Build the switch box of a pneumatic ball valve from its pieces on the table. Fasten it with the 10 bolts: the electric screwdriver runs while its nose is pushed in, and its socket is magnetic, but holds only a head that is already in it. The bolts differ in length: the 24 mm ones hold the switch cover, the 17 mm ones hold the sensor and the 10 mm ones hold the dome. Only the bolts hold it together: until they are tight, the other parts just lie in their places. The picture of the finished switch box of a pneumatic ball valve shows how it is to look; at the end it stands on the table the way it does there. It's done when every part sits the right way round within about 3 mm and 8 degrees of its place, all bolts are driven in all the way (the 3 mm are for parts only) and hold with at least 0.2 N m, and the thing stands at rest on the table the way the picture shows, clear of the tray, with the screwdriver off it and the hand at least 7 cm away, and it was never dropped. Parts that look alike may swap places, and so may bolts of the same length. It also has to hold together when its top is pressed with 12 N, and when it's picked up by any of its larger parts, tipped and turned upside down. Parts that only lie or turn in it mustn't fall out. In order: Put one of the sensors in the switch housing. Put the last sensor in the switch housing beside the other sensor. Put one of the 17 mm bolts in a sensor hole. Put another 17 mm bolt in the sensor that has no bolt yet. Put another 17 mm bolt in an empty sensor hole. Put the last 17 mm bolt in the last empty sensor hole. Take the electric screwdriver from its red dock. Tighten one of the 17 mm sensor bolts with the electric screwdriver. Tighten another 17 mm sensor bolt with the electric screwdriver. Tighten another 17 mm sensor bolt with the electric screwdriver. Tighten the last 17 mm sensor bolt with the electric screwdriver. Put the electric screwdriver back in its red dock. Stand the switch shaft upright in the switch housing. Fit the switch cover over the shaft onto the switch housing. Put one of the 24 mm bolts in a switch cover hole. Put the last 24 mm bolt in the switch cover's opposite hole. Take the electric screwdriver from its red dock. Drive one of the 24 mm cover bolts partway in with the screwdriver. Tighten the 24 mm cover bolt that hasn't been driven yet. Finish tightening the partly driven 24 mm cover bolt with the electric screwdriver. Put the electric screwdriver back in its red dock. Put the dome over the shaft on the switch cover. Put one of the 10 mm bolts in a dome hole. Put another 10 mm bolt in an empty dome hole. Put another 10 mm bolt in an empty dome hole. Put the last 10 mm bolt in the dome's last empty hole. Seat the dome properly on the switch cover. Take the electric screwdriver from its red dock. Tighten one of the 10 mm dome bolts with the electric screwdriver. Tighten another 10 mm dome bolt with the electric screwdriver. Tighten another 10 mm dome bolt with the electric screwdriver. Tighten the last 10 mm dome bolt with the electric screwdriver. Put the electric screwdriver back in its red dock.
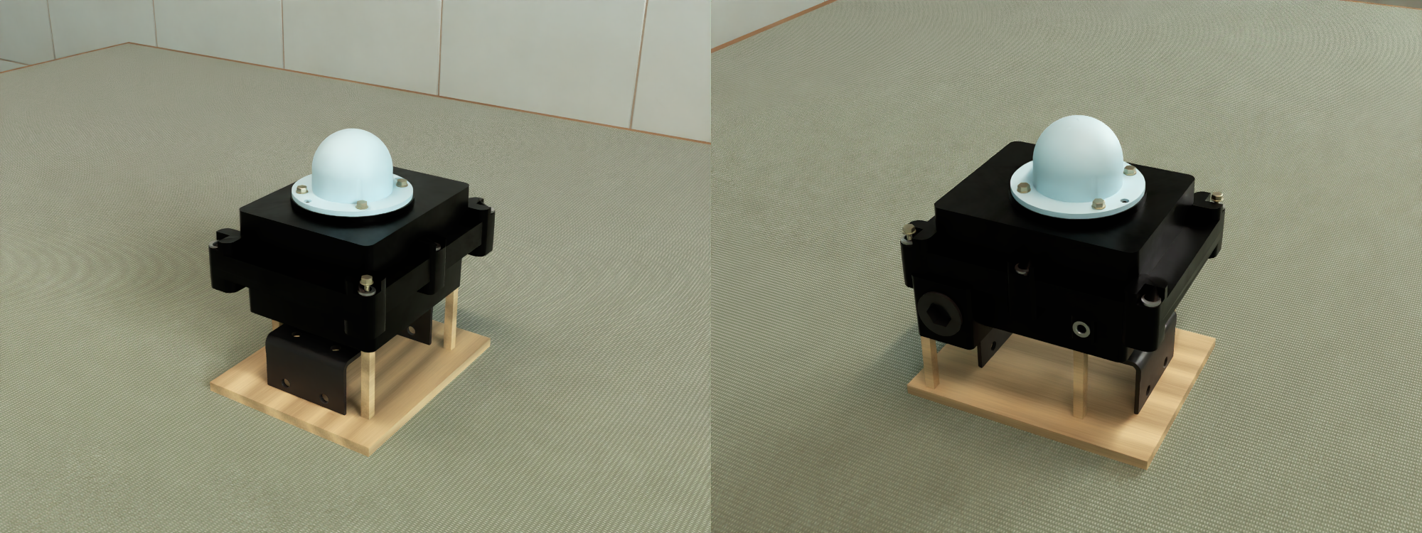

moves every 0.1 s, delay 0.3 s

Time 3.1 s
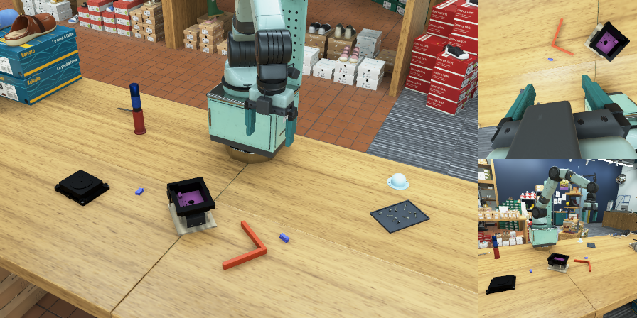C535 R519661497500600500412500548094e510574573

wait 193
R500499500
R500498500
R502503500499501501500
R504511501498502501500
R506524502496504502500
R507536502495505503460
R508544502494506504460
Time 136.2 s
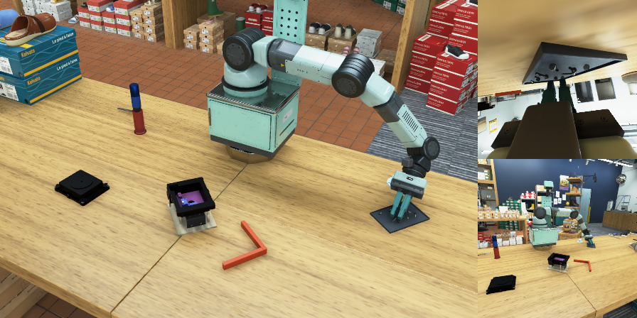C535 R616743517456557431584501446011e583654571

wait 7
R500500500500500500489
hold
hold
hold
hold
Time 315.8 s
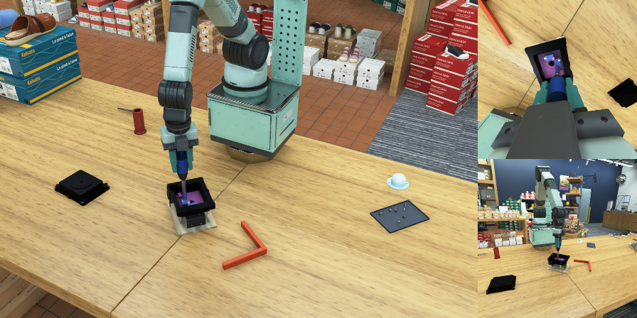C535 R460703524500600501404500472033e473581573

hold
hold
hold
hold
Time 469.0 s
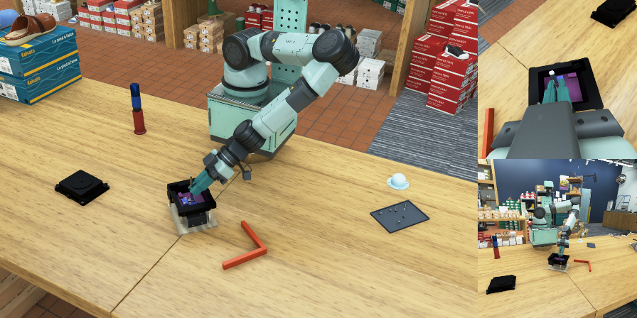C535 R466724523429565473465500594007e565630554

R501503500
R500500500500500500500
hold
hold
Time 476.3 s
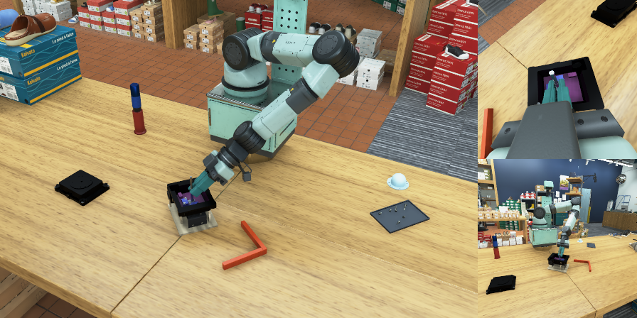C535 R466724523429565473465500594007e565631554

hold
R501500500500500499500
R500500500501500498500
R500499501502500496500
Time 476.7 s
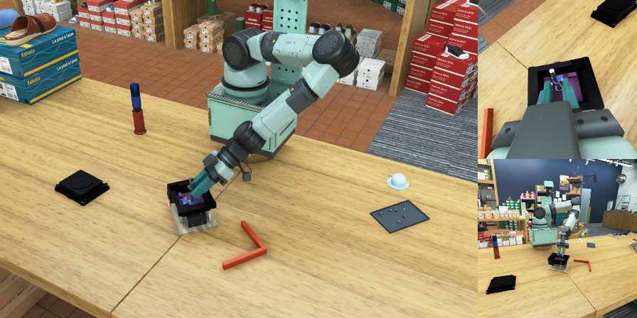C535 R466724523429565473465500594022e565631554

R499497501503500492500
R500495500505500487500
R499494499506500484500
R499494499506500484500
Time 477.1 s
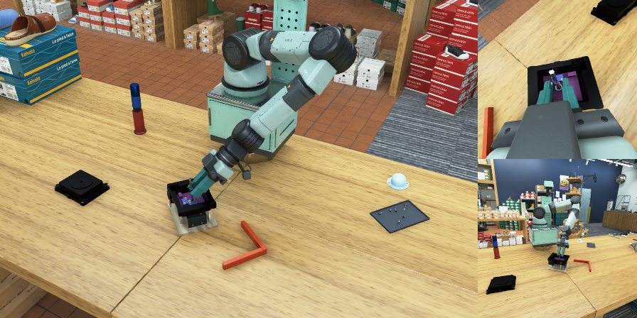C535 R466724524433570475465500594022e559623552

R499494499506500484500
R499493499506500483500
R499493499506500482500
R500493500506500483500
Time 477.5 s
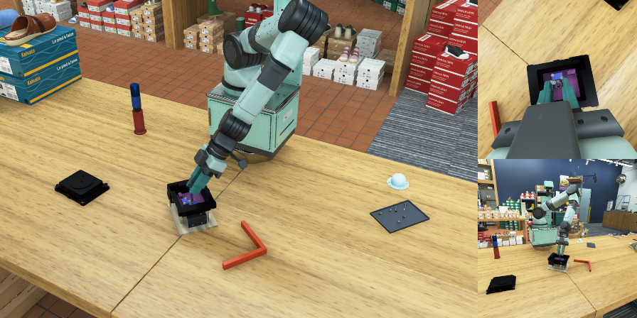C535 R465722523448583481465500594022e541607549

R500494499506500483500
R499494499507500483500
R499493499506500483500
R500494500505500484500
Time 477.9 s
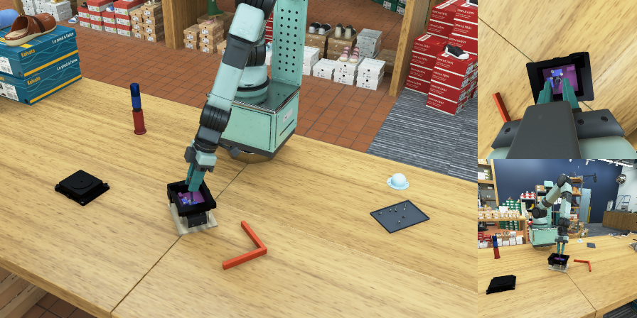C535 R465719523474596490465500594022e504589554

R500495500505500487500
R500496499503500491500
R500499499502500495500
R500500500
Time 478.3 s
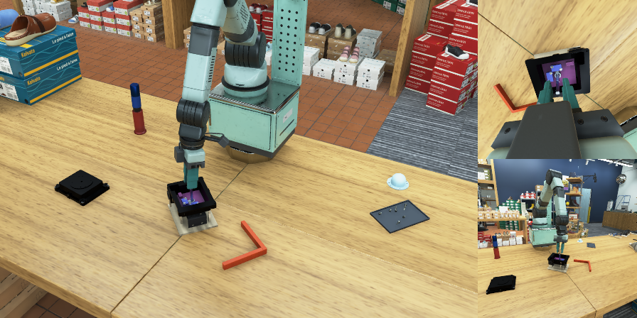C535 R465716523494600497465500594022e487586560

hold
hold
hold
hold
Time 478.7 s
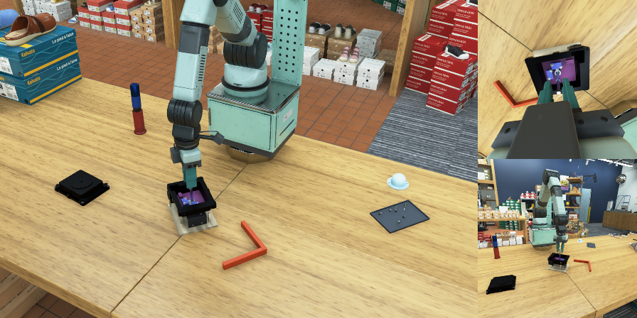C535 R465716523500600500465500594022e480587562

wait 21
R500500500500500500490
hold
R500501501500500500478
hold
hold
R501501500500502500500
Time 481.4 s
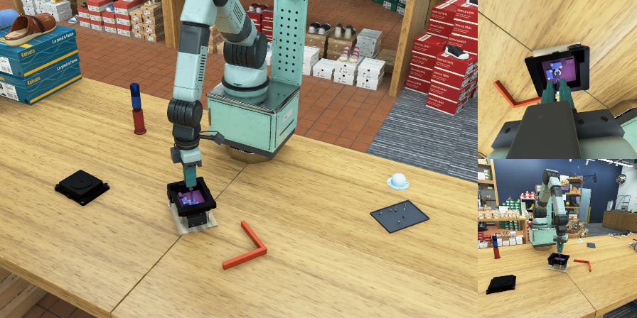C535 R465716523500600500465500594006e480587562

R500501500500506500500
R500501500500510500500
R500501501500513500500
R500501501500515500500
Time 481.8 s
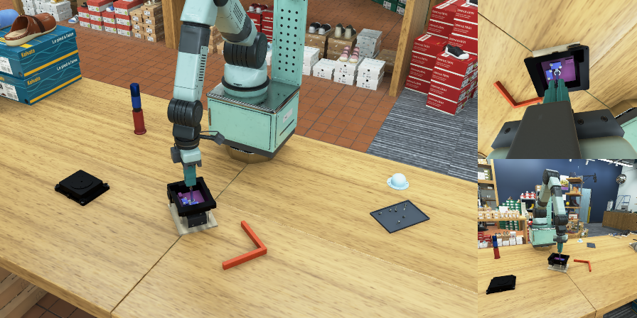C535 R465716523499600500468500595005e481587561

R500501500500515500500
R500501500500515500500
R500501500500516500500
R500501500500514500500
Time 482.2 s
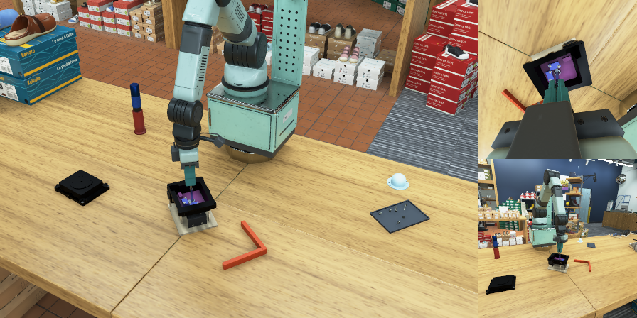C535 R465716523500600500488500599005e483587561

R500501500500510500500
R500501500500506500500
R500501500500502500515
R500501500500500500511
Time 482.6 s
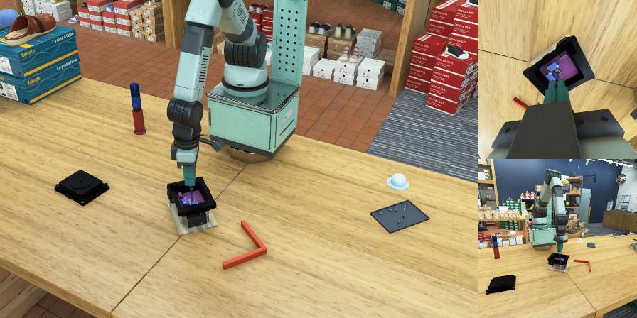C535 R465716523500600500508500600005e485587560

hold
hold
hold
hold
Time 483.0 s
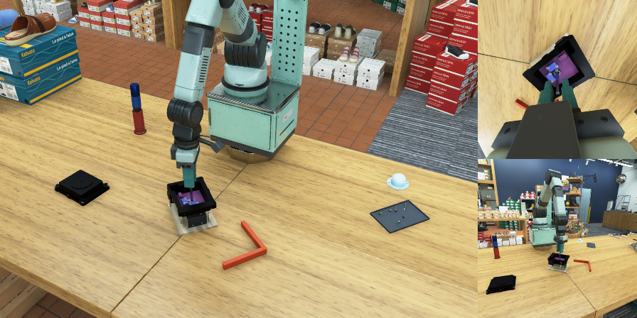C535 R465716523500600500510500599019e485587560

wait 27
R500500500500500500496
hold
hold
hold
R500500499500500500488
hold
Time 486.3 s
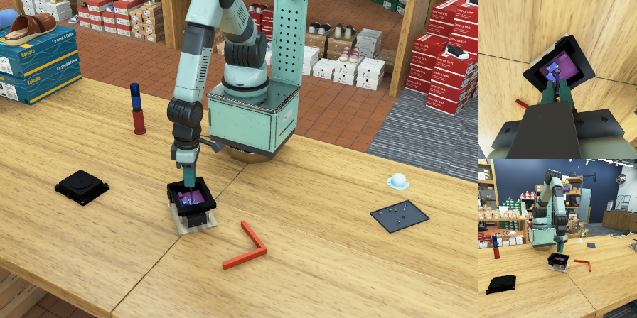C535 R465716523500600500510500600012e485587560

hold
hold
hold
R500500500499503500500
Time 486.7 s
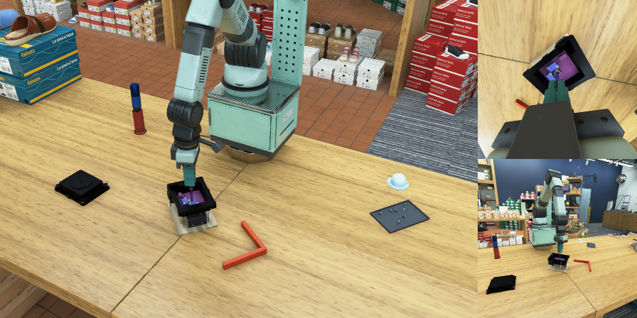C535 R465716523500600500510500600005e485587560

R501500500499507500500
R501500500500511500500
R501500500500514500500
R500500500500516499500
R500499500500517499500
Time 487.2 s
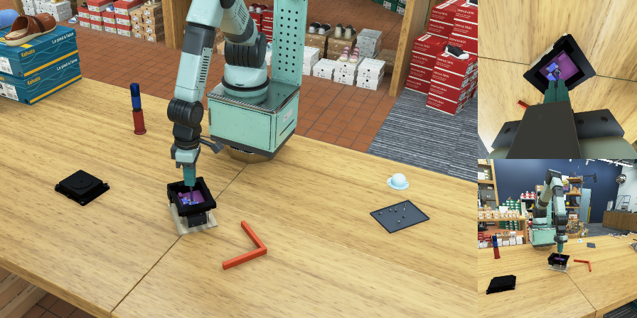C535 R465716523499600500517500599005e485587560

R500499500500517500500
R501500500499517500500
R501500500499517500500
R500500500500516500500
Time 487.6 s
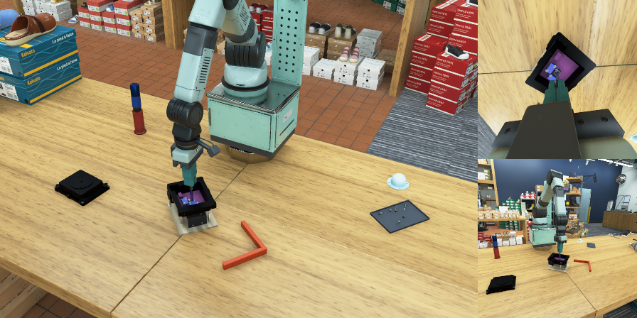C535 R465716523500600500539500592005e487587559

R500500500500513500500
R500500500500511500500
R500499500500506500500
R500499500500502500515
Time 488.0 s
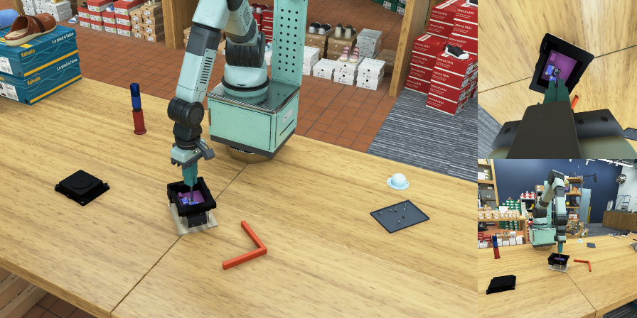C535 R465716523500600500562500578005e490587557

R500500500500500500511
hold
hold
hold
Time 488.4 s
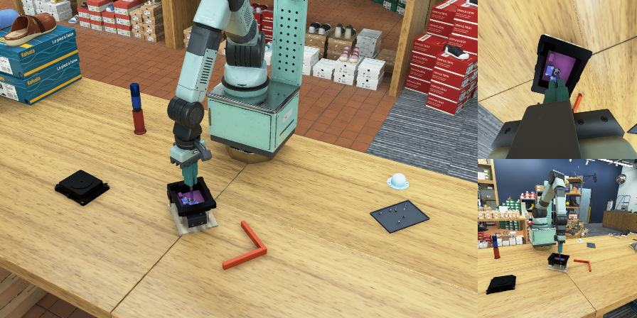C535 R465716523499600500567500575009e491587557

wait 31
R500500500500500500496
hold
R499499500
hold
R500500500500500500488
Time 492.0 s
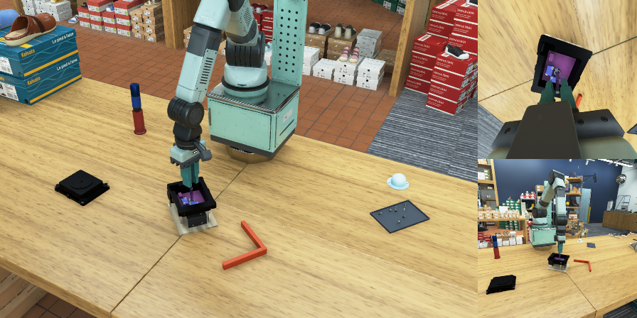C535 R465716523500600500566500575012e491587557

hold
hold
hold
R500500500500499500500
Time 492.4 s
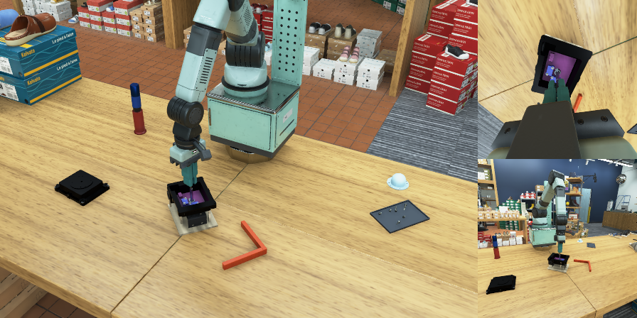C535 R465715523500600500566500575006e491587557

R499501500500495500500
R499501500500491500500
R500501499500486500500
R500501499500483500500
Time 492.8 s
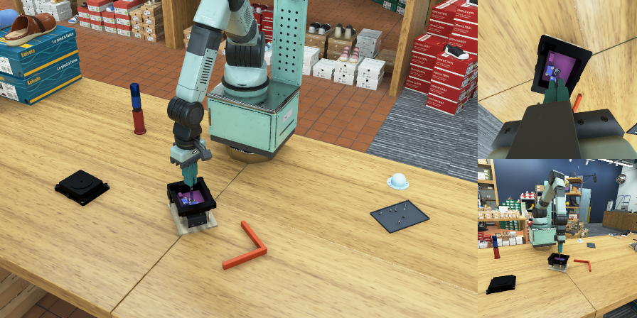C535 R465715523500600500564500577005e491587557

R500501500499481500500e489499504
R500501500499480500500
R500501500500481500500
R500501499500481500500
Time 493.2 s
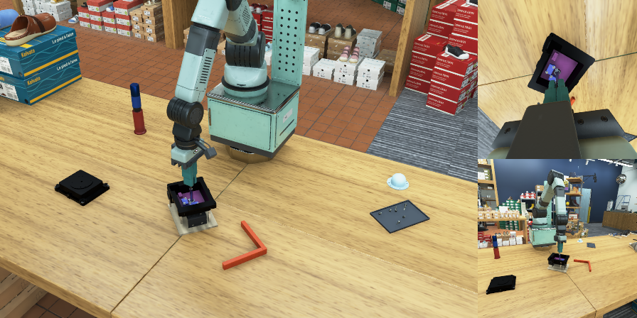C535 R465715523500600501548500588005e489587558

R500501500500481499500
R500501500500480499500
R500501500500481500500
R501501500500481500500
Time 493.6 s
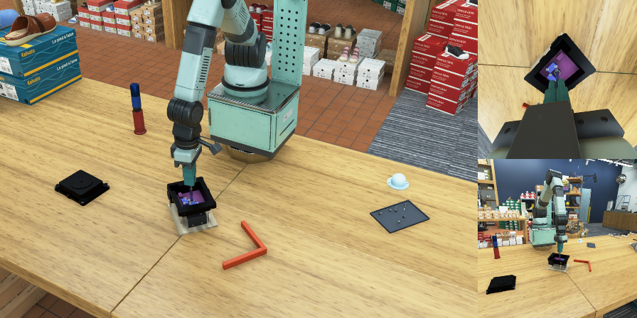C535 R465715523500600500517500599005e485587560

R501501500500481500500
R500501500500482500500
R500501501500485500500
R500501501500490499500
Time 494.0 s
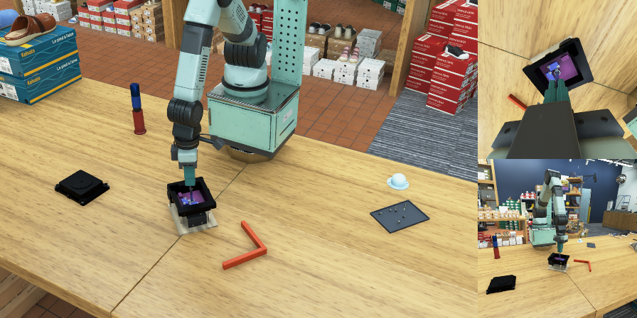C535 R465716523500600500492500600005e483587560

hold
R501501500500499500514
R501501500500500500511
hold
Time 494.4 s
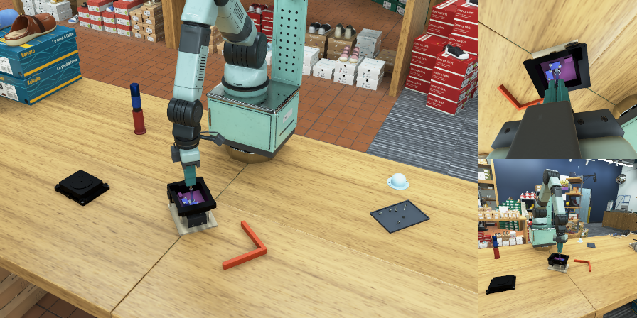C535 R465716523500600500473500596005e481586562

hold
hold
hold
hold
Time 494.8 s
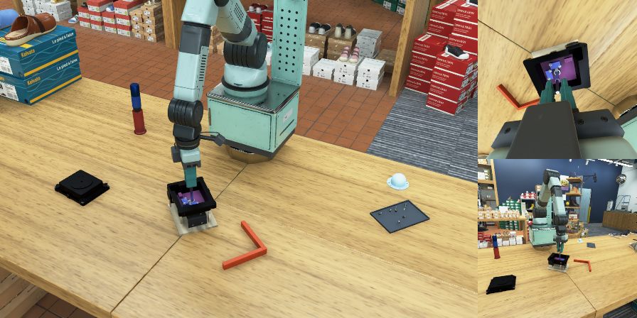C535 R465716523500600500473500596016e481587561

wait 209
R500499500500501500500
R500499500500503500500
R500500500500507500500
R500500500500511500500
R500500500500514500500
R500500500500516500500
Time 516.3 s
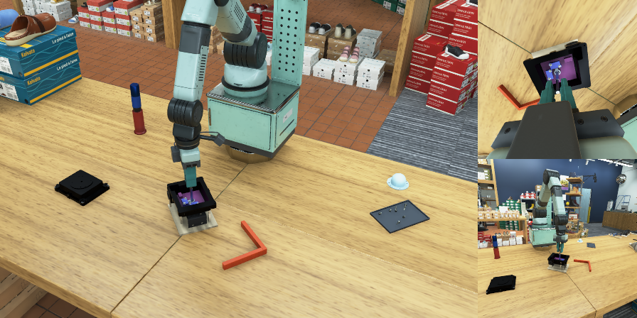C535 R465716523500600500476500597016e482587561

R499501500500517500500
R500501500500517500500
R500500500500517500500
R500500500500517500500
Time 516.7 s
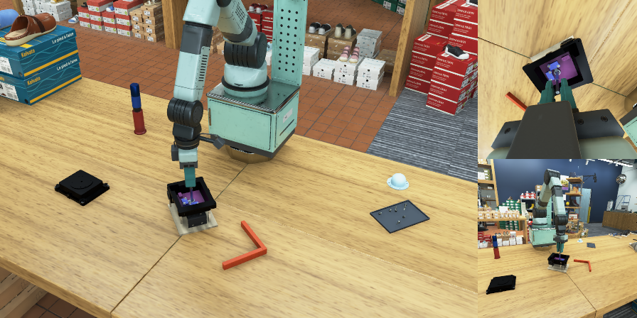C535 R465716523500600500498500600016e484587560

R500500500500517500500
R500500500500517500500
R500500500500517500500
R500500500500517500500
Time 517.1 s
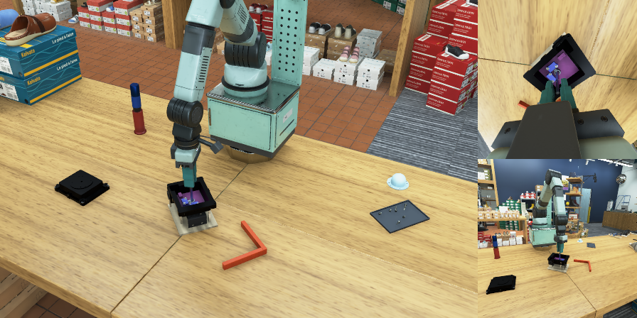C535 R465716523500600500523500597016e486587559

R500500500500516500500
R500500500500516500500
R499500501500514500500
R500500500500510500500
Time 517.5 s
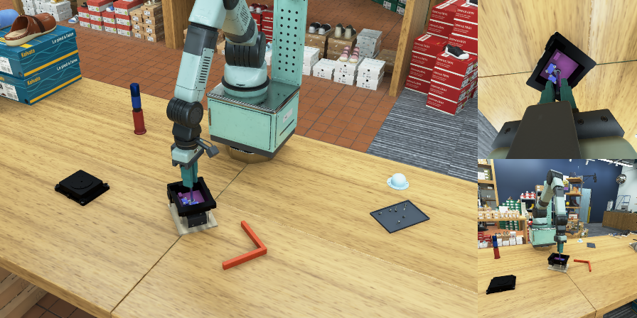C535 R465716523500600500547500588016e489587558

R501500500500506500500
hold
hold
hold
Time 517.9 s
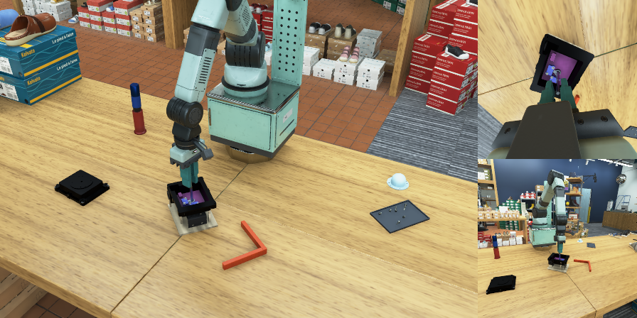C535 R465716523500600500562500578016e490587558

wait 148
R500498500
R500496500
R500493500
R500489499
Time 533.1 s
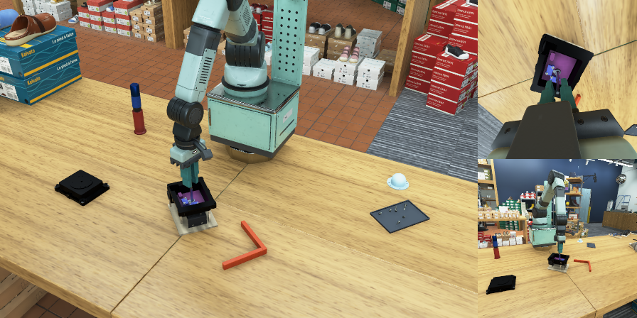C535 R465716523500600500563500578016e490587558

R499485499
R498483500
R493486503
R486492506
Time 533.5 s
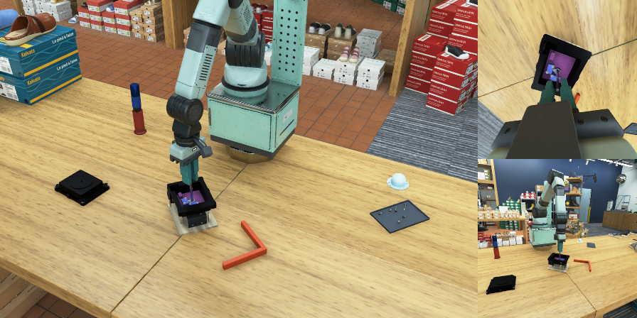C535 R465712523500600500563500578016e492585560

R476500509
R466506513500499500540e474505502
R460512515500499500540
R456515516500499500540
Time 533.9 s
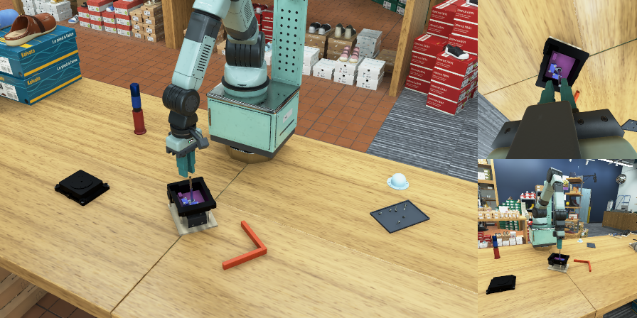C535 R462707524500600500563500578016e491582563

R456515515500499500540
R455515516500499500540
R454515516500499500540
R455515516500499501531
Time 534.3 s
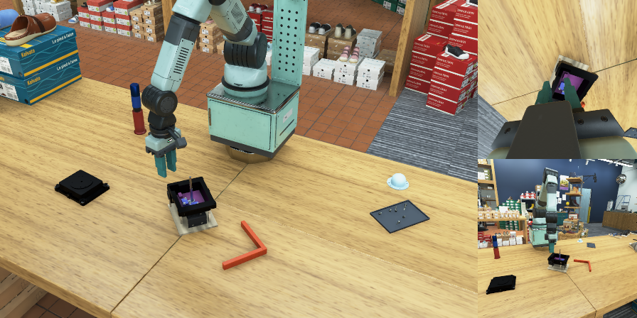C535 R443712531500600500562500578041e475587563

R455515516500499501500
R455514516
R455514516500499500500
R454515518
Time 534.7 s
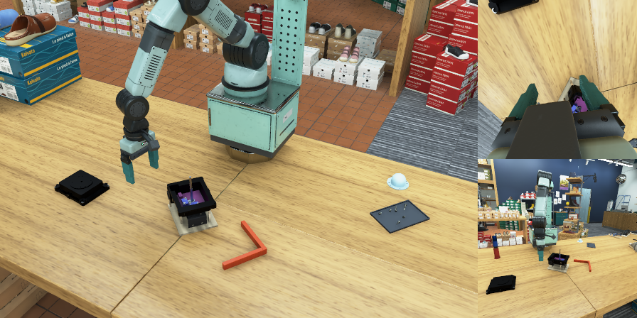C535 R423719538500600500561500579094e461595565

R455515519500499500500
R455514519
R455514518500499501500
R455514517
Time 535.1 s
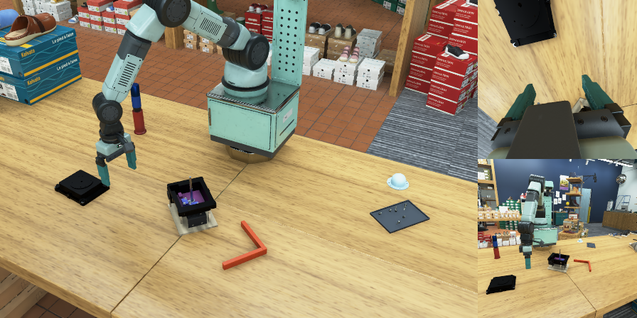C535 R404725545500600500560500580094e448604569

R459514515500499500500e474526515
R462513514
R471510510
R479506507
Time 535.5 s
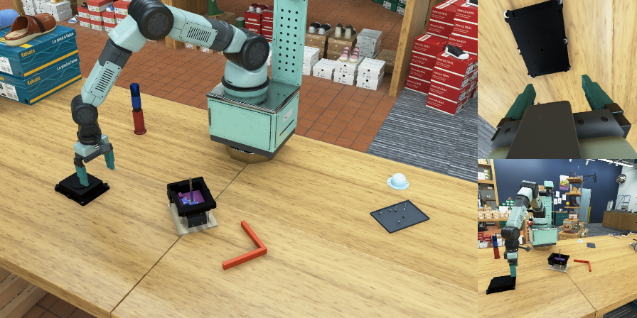C535 R387730552500600500559500581094e439612572

R489503503
hold
hold
hold
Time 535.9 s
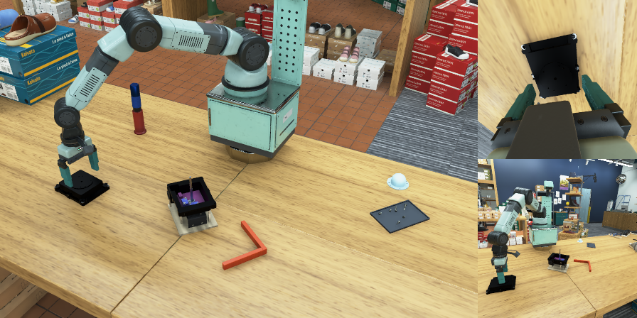C535 R373735557500600500558500581094e430622577

R500500500
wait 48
R500501500
R499503500
R498507500
R498512500
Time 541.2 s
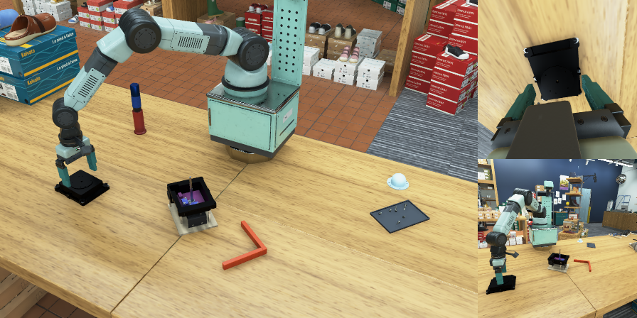C535 R373735557500600500558500581094e430622577

R498514500
R498514501
R500511501
R501508500
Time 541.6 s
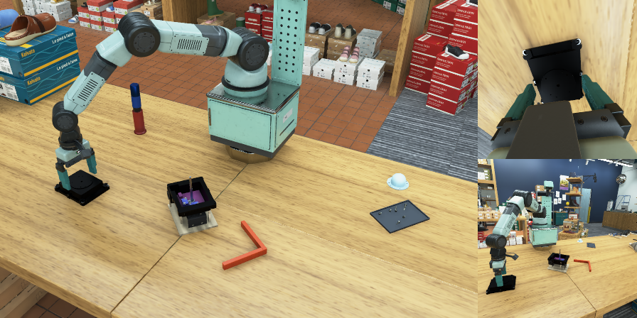C535 R372739557500600500558500581094e429625577

hold
R500502500
R500501500500499501460
R500500500500499500460
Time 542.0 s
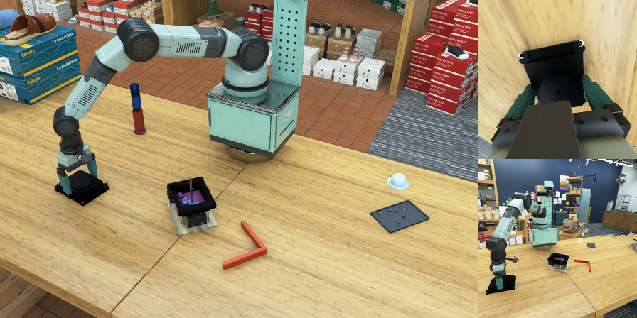C535 R372743557500600500558500581094e428629577

R500499500500500500460
R500500500500500500460
R500500500500500500490
R500500500500500500490
